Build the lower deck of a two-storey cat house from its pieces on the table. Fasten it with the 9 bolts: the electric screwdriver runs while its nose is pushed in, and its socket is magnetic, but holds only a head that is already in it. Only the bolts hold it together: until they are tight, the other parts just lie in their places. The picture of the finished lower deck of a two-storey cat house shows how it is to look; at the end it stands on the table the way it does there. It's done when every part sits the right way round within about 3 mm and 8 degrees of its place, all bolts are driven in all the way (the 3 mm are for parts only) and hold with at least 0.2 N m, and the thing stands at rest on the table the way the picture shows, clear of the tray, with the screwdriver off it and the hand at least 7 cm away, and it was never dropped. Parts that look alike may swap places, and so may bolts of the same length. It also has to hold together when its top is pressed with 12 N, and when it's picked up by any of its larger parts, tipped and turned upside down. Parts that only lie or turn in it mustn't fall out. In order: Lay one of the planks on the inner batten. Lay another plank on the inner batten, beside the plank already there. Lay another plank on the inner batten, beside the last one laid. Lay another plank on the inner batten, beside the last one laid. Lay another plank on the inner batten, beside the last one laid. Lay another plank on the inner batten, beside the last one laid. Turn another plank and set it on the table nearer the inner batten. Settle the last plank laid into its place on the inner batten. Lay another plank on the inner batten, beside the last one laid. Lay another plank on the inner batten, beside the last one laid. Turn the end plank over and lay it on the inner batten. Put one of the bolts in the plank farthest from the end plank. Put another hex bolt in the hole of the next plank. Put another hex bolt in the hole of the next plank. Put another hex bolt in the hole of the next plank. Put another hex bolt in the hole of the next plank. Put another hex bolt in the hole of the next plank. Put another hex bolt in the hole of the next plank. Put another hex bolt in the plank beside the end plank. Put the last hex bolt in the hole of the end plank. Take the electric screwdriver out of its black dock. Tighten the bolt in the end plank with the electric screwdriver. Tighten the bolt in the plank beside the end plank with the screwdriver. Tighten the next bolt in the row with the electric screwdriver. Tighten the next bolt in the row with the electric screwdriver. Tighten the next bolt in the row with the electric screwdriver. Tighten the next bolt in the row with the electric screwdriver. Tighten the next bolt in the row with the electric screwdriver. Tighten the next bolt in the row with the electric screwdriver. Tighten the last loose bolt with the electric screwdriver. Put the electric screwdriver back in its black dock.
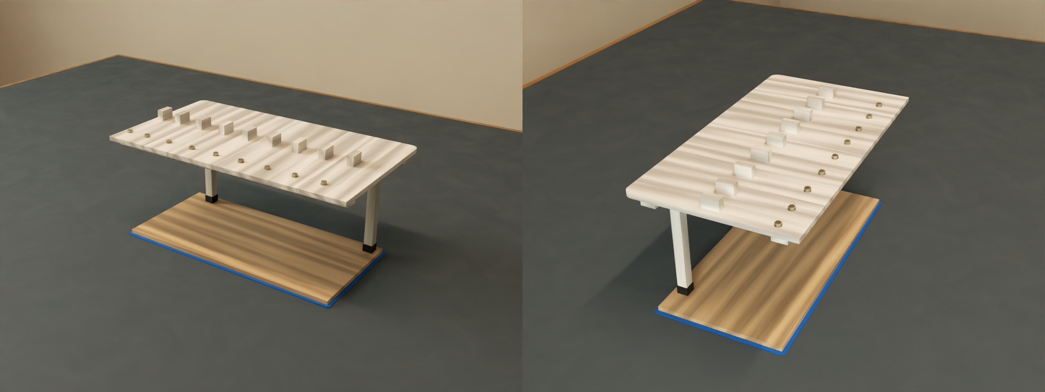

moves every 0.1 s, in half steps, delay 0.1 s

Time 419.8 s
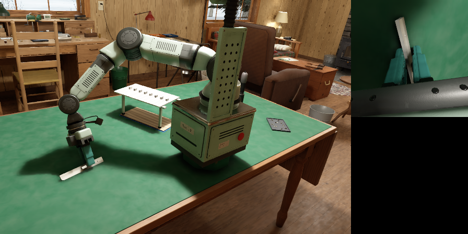C525 R429656462536588469567453443011e459553519

hold
R500500500500500500505
R499498502
R497498501500500500512
R496498503
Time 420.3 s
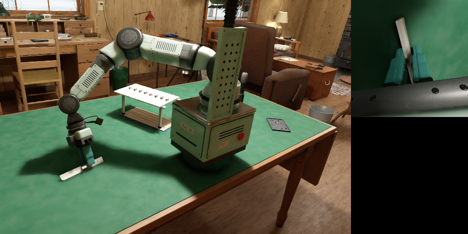C525 R429656462536588469567453443021e459553519

R498498504500500500505
R496498503
R496498503500500500503
R496498503
